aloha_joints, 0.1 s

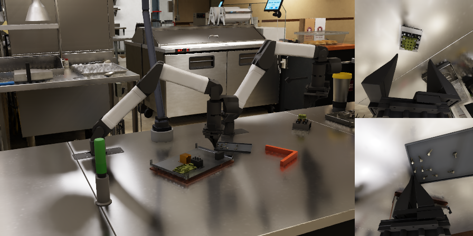R joints 66 47 62 71 91 105, 216 151 776, 1 -1 -100, 63 78 0, 3. L joints -70 31 66 80 96 -29, 156 670 881, -7 9 -99, -65 76 12, 74. Camera 1538 -589 1307, -89 38 -26, 40 92 -2
[-1.218, 0.533, 1.150, 1.399, 1.670, -0.514, 0.99, 1.154, 0.828, 1.074, 1.246, 1.584, 1.830, 0.04]

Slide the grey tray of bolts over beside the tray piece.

[-1.218, 0.533, 1.150, 1.399, 1.670, -0.514, 0.99, 1.135, 0.858, 1.021, 1.268, 1.584, 1.819, 0.00]
